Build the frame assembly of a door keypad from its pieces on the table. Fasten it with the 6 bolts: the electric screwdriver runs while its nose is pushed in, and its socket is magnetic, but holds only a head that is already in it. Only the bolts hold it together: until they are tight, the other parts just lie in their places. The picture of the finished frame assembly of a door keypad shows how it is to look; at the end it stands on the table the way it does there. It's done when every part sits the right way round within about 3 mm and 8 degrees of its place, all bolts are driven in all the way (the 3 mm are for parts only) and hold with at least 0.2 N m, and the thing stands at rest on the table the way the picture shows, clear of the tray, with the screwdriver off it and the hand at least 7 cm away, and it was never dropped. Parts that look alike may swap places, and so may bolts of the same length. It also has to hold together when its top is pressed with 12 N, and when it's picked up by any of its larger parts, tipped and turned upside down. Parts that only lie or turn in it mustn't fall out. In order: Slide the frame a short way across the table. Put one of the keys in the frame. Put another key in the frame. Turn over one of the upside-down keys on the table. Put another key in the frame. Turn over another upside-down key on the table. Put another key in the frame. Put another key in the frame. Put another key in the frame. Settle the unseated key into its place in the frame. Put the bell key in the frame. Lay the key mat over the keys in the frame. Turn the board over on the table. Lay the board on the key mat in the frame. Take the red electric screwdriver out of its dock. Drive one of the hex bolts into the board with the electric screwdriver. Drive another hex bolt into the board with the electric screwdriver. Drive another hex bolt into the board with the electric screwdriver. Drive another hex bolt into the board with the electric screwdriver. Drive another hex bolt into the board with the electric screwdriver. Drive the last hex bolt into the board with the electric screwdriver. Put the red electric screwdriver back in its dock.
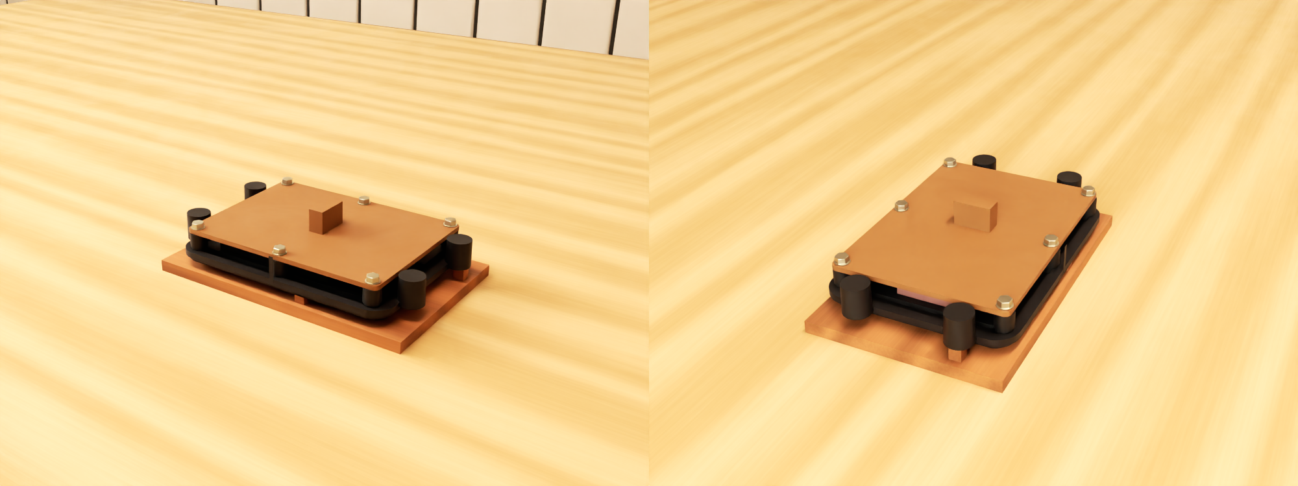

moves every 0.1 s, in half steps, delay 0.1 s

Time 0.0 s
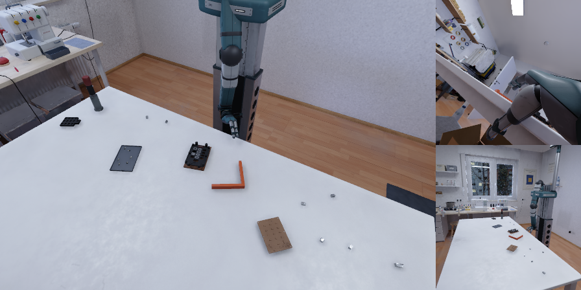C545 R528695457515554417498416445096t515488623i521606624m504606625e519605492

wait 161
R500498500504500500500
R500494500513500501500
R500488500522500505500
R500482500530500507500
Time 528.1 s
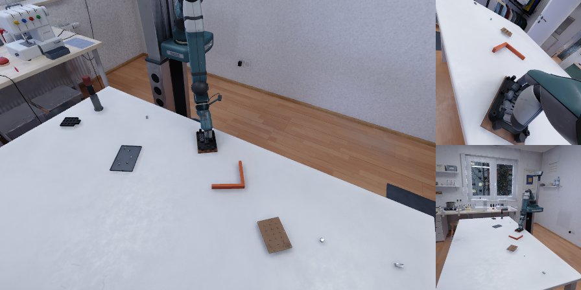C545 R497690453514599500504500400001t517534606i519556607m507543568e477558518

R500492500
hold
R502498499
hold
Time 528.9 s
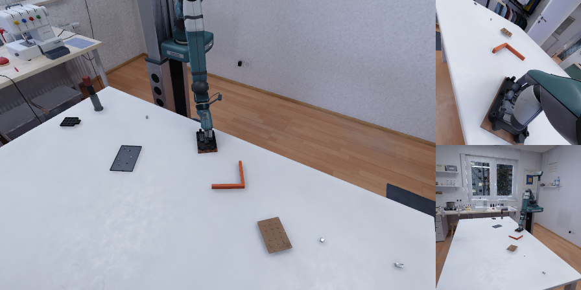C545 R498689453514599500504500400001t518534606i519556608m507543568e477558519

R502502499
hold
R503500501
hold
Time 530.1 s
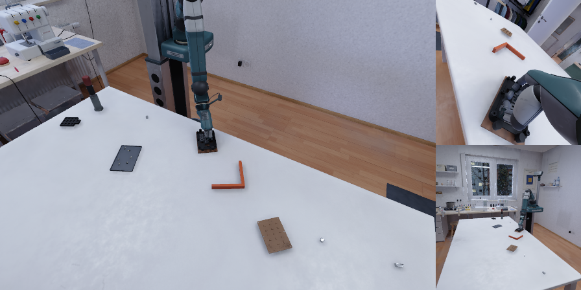C545 R498690453514599500504500400000t518534606i519556608m507543568e477558518

hold
R502502499
R501502502
hold
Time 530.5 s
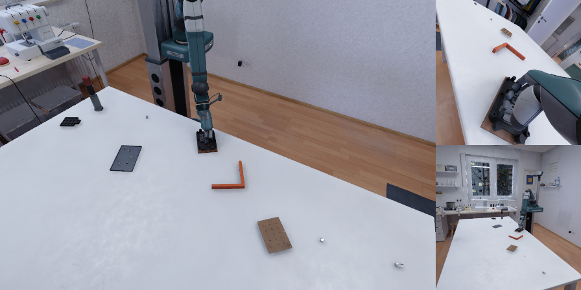C545 R498689453514599500504500400000t518534606i519556608m507543568e477558518

R498504501
hold
hold
hold
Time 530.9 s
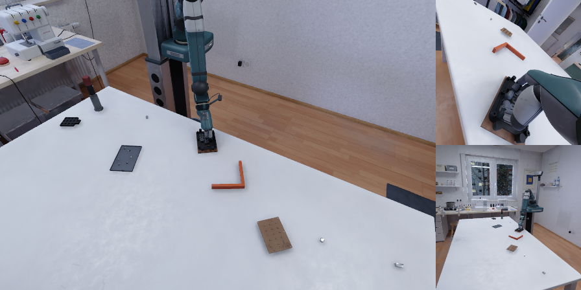C545 R498690453514599500504500400000t518534606i519556608m507543568e477558518

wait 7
R498502501
R497496499
R497492499
hold
R499500498
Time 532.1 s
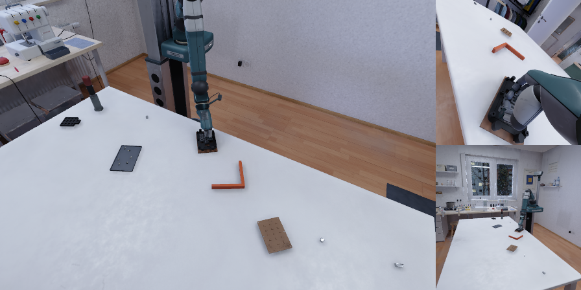C545 R497689453514599500504500400000t518534606i519556608m507543568e477558519

hold
R499502498
hold
hold
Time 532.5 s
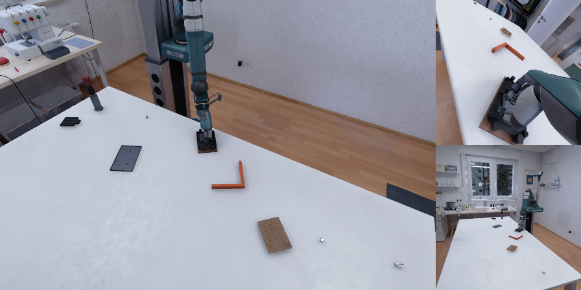C545 R497689453514599500504500400000t518534606i519556608m507543568e477558519

hold
R503502501
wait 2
R501500502
R499500503
hold
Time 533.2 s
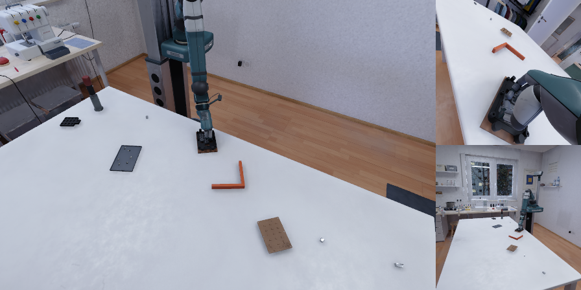C545 R497689453514599500504500400000t518534606i519556608m507543568e477558518

R497502499
hold
hold
hold
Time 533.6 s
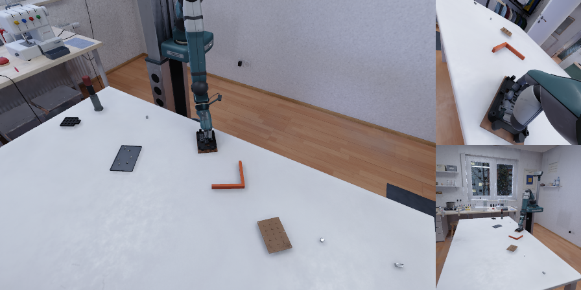C545 R497690453514599500504500400000t518534606i519556608m507543568e477558518

R501500497
hold
R502502499
hold
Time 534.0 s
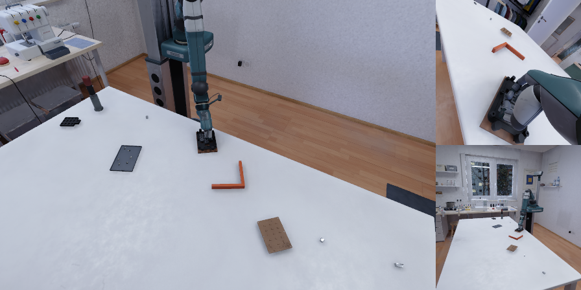C545 R497689453514599500504500400000t518534606i519556608m507543568e477558518

R503504501t500502499
R500504500
hold
hold
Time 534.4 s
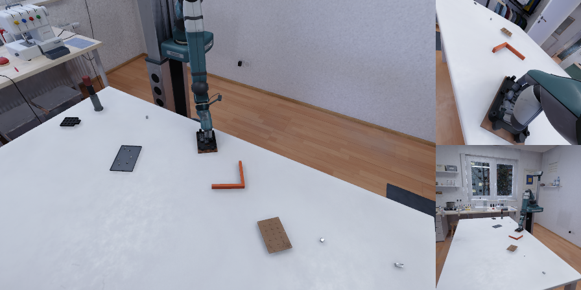C545 R497690453514599500504500400001t517534606i519556608m507543568e477558518

hold
hold
hold
hold
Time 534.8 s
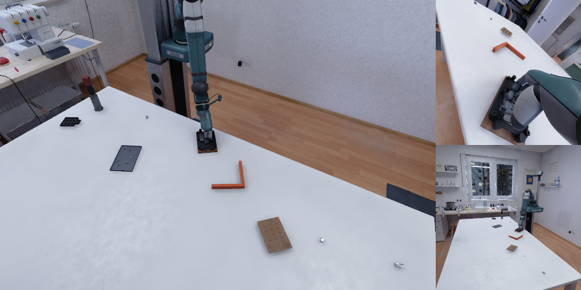C545 R497690453514599500504500400001t517534606i519556608m507543568e477559518

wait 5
R499502498
hold
hold
R500502500
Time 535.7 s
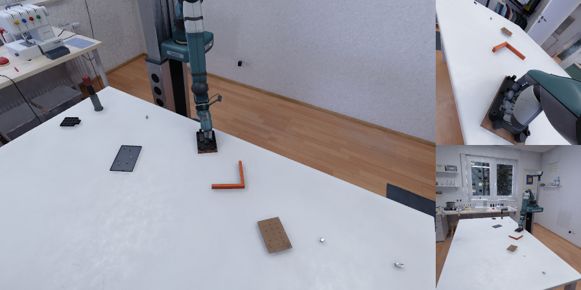C545 R497690453514599500504500400001t517534606i519556608m507543568e477559518

R502502499
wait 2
R499500503
hold
R498500501
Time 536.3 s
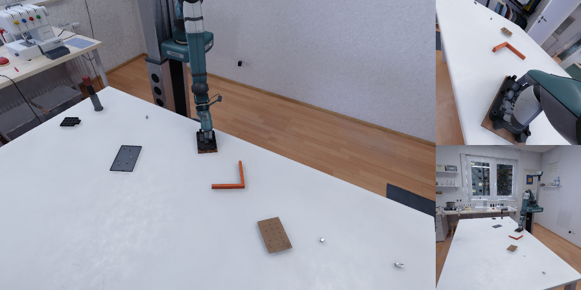C545 R497690453514599500504500400001t517534606i519556608m507543568e477559518

hold
R497502499
hold
R499500498
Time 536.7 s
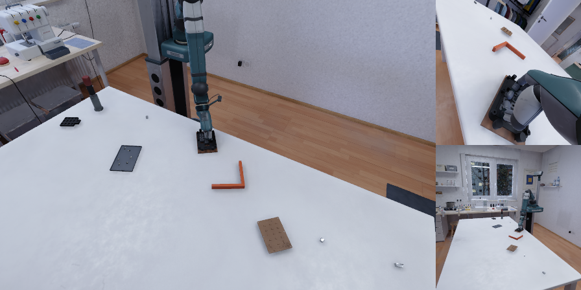C545 R497691453514599500504500400001t518534606i519556608m507543568e477559518

hold
R502500499
hold
R503502501
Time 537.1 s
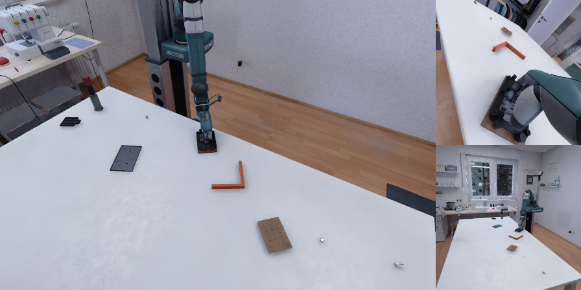C545 R497691453514599500504500400000t517534606i519556608m507543568e477559518

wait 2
R498500501t500501500i500499500
Rt500499500i500501500
Rt500497501i500503500
Rt500495501i499505500
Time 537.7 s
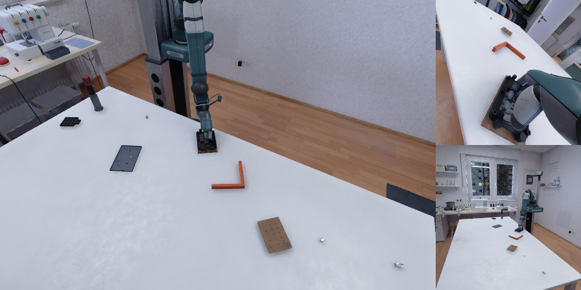C545 R497691453514599500504500400001t517534606i519557608m507543568e477559518

hold
hold
Rt500497500
hold
Rt500497500
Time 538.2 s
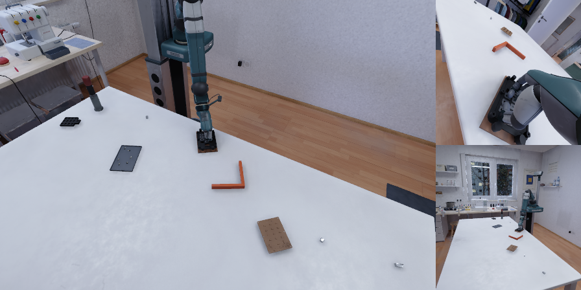C545 R497690453514599501504500400006t517531606i518561608m507543568e477559518

Rt500497500
Rt500497500
hold
hold
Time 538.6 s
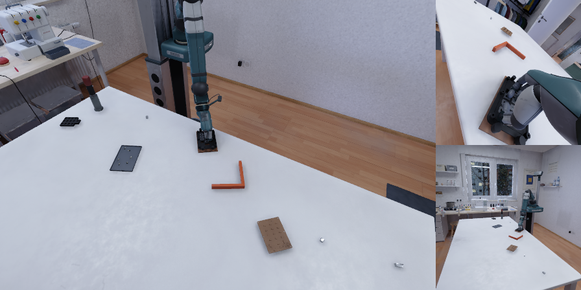C545 R497691453514599501504500400007t517530606i518561608m507543568e477559518

Rt500498500
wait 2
Rt500502501i501496500m499500506
R499498503
R498498505t500503501
R497498503t500504500i500498500
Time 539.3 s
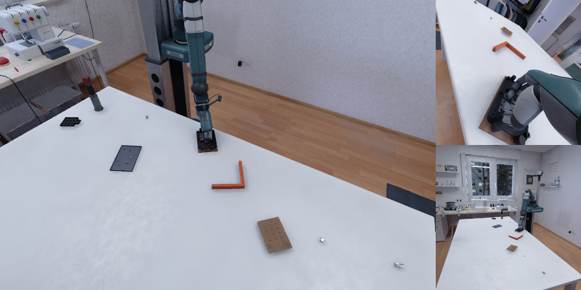C545 R497690453514599501504500400004t517531606i519558608m506543573e477559518

Rt500504500
Rt500504500
Rt500504500
Rt500500499i500498499
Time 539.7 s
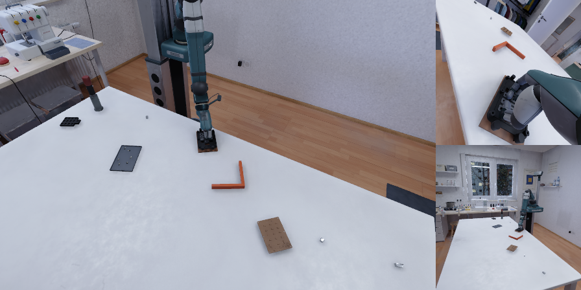C545 R497690454514599500504500400000t517535606i519557608m506543574e477559518

R500502500t500500499i500497499m500500497
Rt500500499
R500502500i500498499m501500497
Rt500501500m501500497
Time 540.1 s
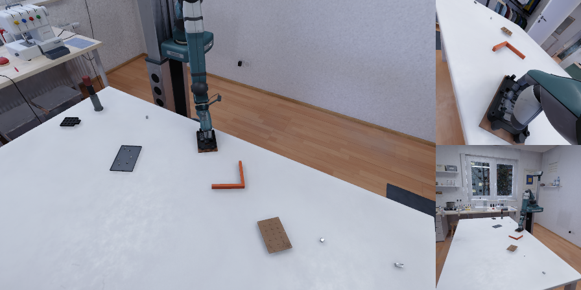C545 R497691454514599500504500400000t517536605i519554607m506543571e477559518

Rt500501501i499502501m500500502
hold
Rm500499503
Rm500500502
Ri500501500
hold
Rt500501501
hold
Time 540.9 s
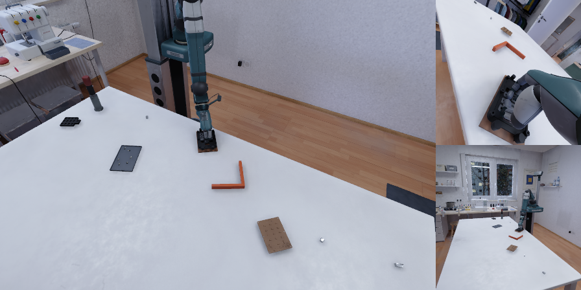C545 R497691454514599500504500400000t518538606i519556608m506543574e477559518

hold
hold
hold
Rt500499501
hold
hold
Rt500498501
hold
hold
R500502500
hold
hold
Rt500498501
hold
hold
hold
Rt500498501
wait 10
Rt499498501
hold
hold
hold
hold
hold
hold
hold
Rt500499501
hold
hold
Ri500499500
hold
hold
hold
Rt500496501i499503500
R500490500t501493502i499507500
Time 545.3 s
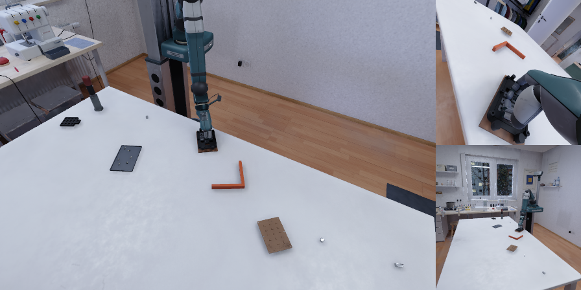C545 R497691454514599500504500400000t517537606i519556608m506543574e477559518

R497474499t500494502i499505501
R481470497500504500500t500490501i499510500
R458482497500506500500i499507500
R436494495499510503500t499495500
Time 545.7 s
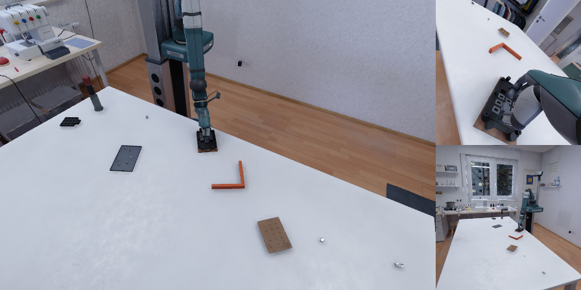C545 R494686453513599500502500400011t518528608i518565608m506543574e476556520

R416500494499512503500t500499499
R406500496501514504500
R401500500501516504500
R399500505500516504500t500500499
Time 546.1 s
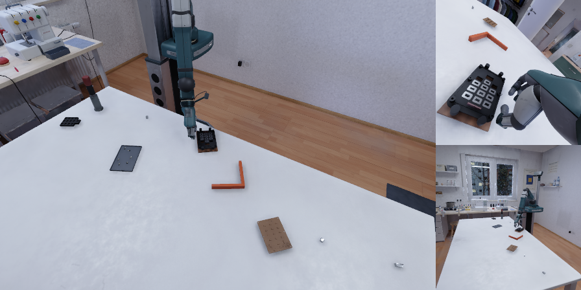C545 R476686452511599499492500400015t518526607i517568608m506543574e467554520

R400498509500516504500
R403498510500516504500
R403500515501516504500
R403500521501516504500
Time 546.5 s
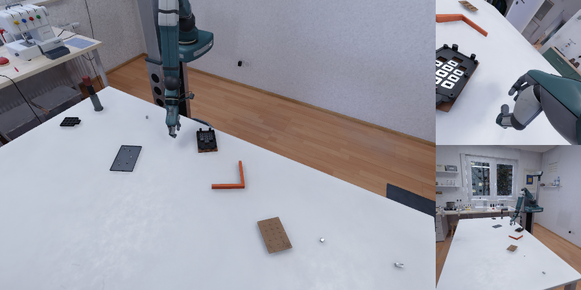C545 R455686455509600498480499402015t518526606i517568608m506543574e457553520

R405500527501516504500
R405500531501516504500
R406500535501516504500
R405500537501516504500
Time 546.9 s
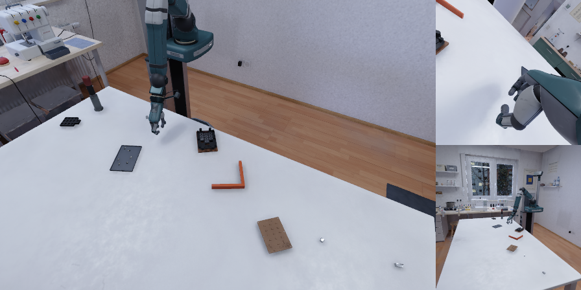C545 R435686460506600498468500405015t518526606i517568608m506543574e447552522

R405500542501516504500
R406498546501516504500
R409496547501516504500
R412498550501516504500
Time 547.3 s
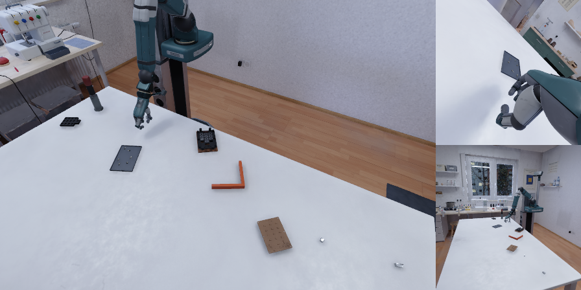C545 R415685469503600498457500410015t518526606i517568608m506543574e436551527

R414500555501516504500
R420504553501516504500
R427510550503514503500
R444520537503512501500
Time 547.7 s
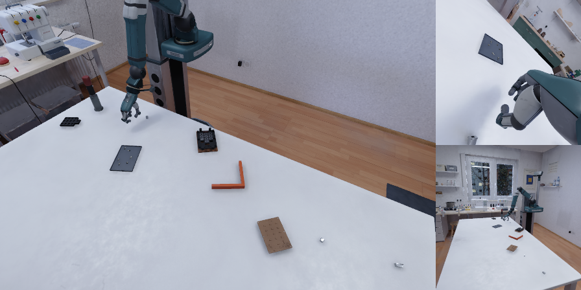C545 R398686480501600499446500416015t518526606i517568608m506543574e427550532

R459528521501508502500
R476524510
hold
hold
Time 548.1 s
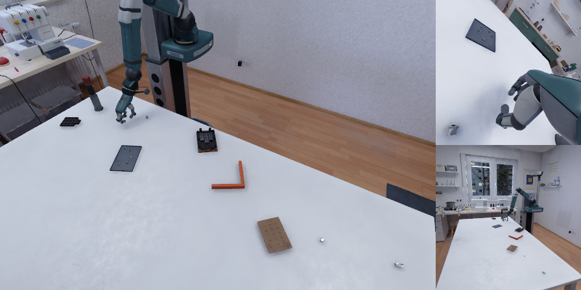C545 R391691484500600500442500419015t518526606i517568608m506543574e421554532

hold
R498500501
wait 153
R505500502499502498500
R522498506496504495500
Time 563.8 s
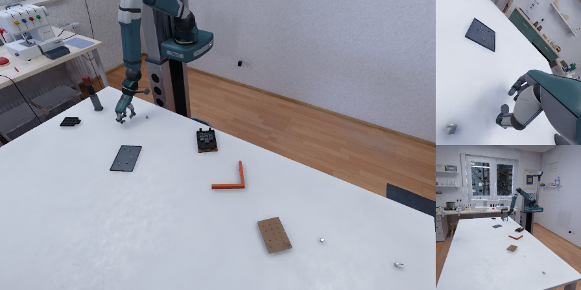C545 R391691484500600500442500419015t518526606i517568608m506543574e420554532

R537498513493506494500
R544498515493508492500
R547498516493508492500
R547500516494508491500
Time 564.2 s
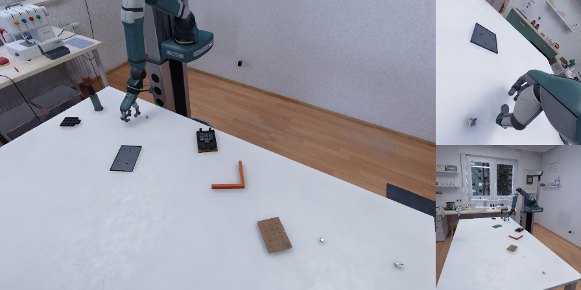C545 R398690487504600496438499421015t518526606i517568608m506543574e423553532

R549502515494508491500
R549502515493506492500
R547500516493506492500
R547500516494506491500
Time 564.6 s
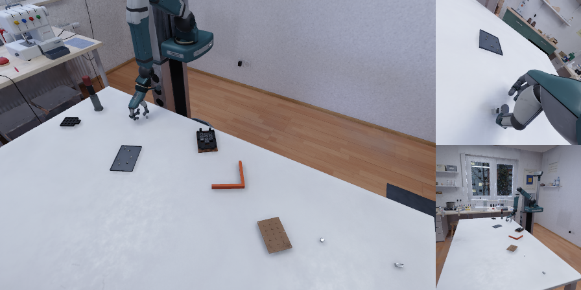C545 R408690490510599490434499425015t518526606i517568608m506543574e426552531

R542502514494506491500
R529508508
R515512505499502496500
R506508504
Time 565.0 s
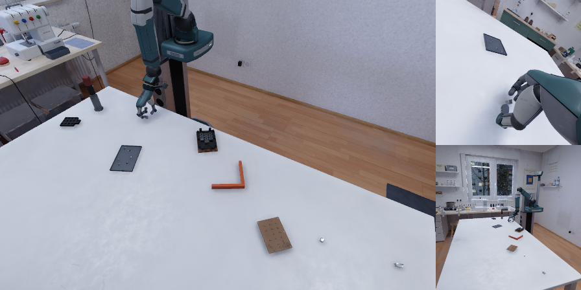C545 R416691493514598486431500427015t518526606i517568608m506543574e429552529

R503502507
R502498510
R502498510500500500500
R501498508
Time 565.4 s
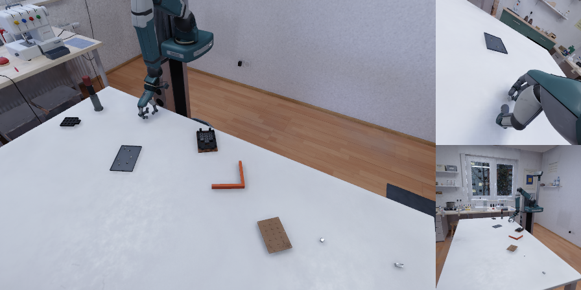C545 R417692494515598485431500428015t518526606i517568608m506543574e429553528

R501498508
R501498508500502500500
R501496508
R501494508
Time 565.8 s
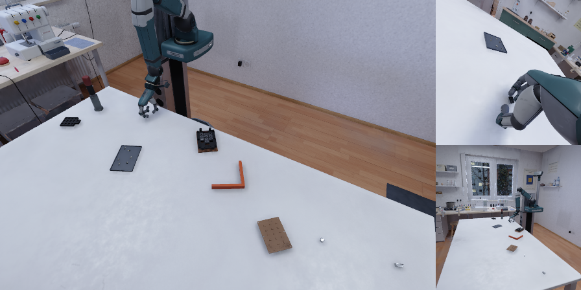C545 R418691496515598485430500428015t518526606i517568608m506543574e428552529

R496492506
R482490498503498503500
R465490488506494509500
R441494476510488513500
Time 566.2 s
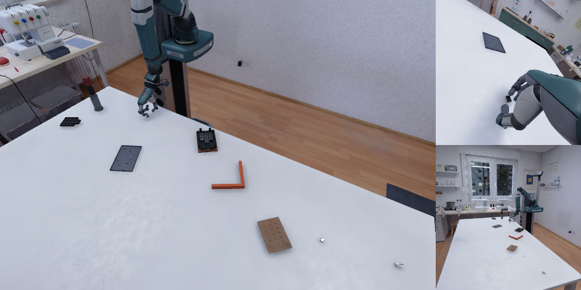C545 R416690497514598486430500428015t518526606i517568608m506543574e428551531

R424500470513486516500
R417498468515484516500
R423498473514486514500
R438506479508492510500
